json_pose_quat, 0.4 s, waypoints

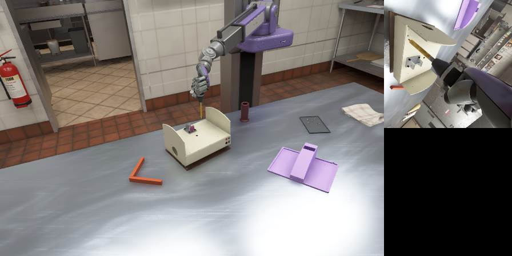R 574 -680 244, 28 -94 -21, 91 33 -27, 0, tips 36 65 102, 19 32 76, 6 29 74, -8 26 69, -19 29 65. Base. Camera 1546 -1001 711, -80 26 -53, 35 93 -6
{"arm": {"position": [0.574, -0.680, 0.244], "rotation": [0.446, 0.375, 0.681, -0.443], "gripper": 0.000, "thumb": [0.036, 0.065, 0.102], "index": [0.019, 0.032, 0.076], "middle": [0.006, 0.029, 0.074], "ring": [-0.008, 0.026, 0.069], "little": [-0.019, 0.029, 0.065]}, "base": [0.000, 0.000, 0.000]}

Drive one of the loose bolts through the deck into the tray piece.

{"arm": {"position": [0.579, -0.677, 0.238], "rotation": [0.445, 0.376, 0.682, -0.441], "thumb": [0.033, 0.072, 0.098], "index": [0.019, 0.031, 0.052], "middle": [0.006, 0.028, 0.071], "ring": [-0.008, 0.029, 0.052], "little": [-0.014, 0.030, 0.063]}}
